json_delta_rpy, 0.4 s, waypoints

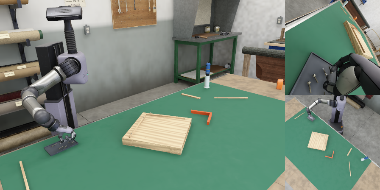R 194 -548 14, 0 0 -100, 88 47 0, 3, tips 15 28 91, 15 51 92, 5 36 62, -8 34 55. Base. Camera 715 -1499 654, -12 92 -37, 99 11 -4

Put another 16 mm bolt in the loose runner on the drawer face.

{"arm": {"position": {"x": -2.3, "y": 8.4, "z": -11.7}, "rotation": {"roll": 0.1, "pitch": 0.0, "yaw": 0.5}, "thumb": {"thumb_x": 0.1, "thumb_y": 0.0, "thumb_z": 0.1}, "index": {"index_x": -0.1, "index_y": -0.4, "index_z": -1.0}, "middle": {"middle_x": 0.0, "middle_y": 0.1, "middle_z": 0.2}, "ring": {"ring_x": 0.0, "ring_y": 1.3, "ring_z": -1.5}}, "base": {"forward": -0.1, "left": -0.1, "turn_left": 0.0}}
